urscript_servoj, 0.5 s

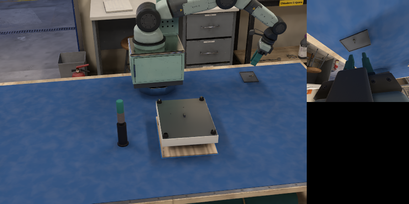R joints -85 71 8 57 -2 76 16, -18 515 95, -11 -40 -91, 96 -27 0, 27. Camera 1823 -196 1024, -85 8 -52, 11 99 -3
servoj([-1.4912, 1.2332, 0.1479, 1.0033, -0.0342, 1.3315, 0.2878])
rq_move(183)

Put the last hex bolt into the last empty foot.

servoj([-1.5076, 1.3555, 0.1493, 0.8968, -0.0288, 1.3160, 0.3020])
